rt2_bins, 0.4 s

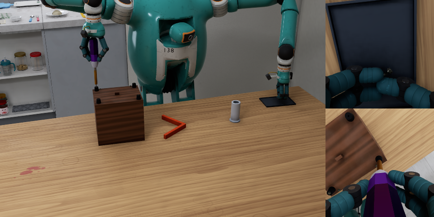R 340 -406 1088, -3 -4 -100, -56 -83 5, 21, tips 0 -19 145, 12 18 146, -12 20 146. L 311 467 777, 0 1 -100, -97 24 0, 0, tips 0 5 129, 12 -4 130, -12 -4 130. Base. Camera 1937 -558 1650, -86 23 -45, 26 96 -1

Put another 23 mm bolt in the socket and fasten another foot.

0 129 128 125 128 128 128 243 128 128 128 128 128 128 128 128 128 128 128 128 128 128 128 255 128 128 128 128 128 128 128 128 128 128 128 128
